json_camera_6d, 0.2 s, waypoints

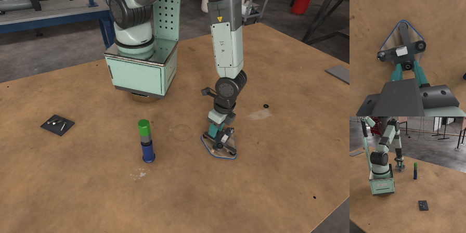R 157 53 684, -3 67 74, -69 53 -50, 33. Camera 605, 3 -67 -75
{"arm": {"position": [0.157, 0.053, 0.684], "rotation": [0.724, 0.528, -0.443, -0.689, 0.526, -0.499], "gripper": 0.033}}

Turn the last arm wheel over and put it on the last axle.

{"arm": {"position": [0.172, 0.036, 0.679], "rotation": [0.724, 0.538, -0.432, -0.688, 0.529, -0.496], "gripper": 0.033}}
